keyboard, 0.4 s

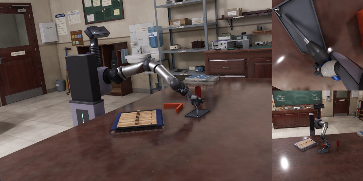R 367 470 1743, 97 12 -20, -5 95 30, 0, tips 12 50 97, 17 40 99, 4 30 99, -9 39 95. Base. Camera 526, -2 20 98, 99 11 0

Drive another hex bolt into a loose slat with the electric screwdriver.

> a2 s5
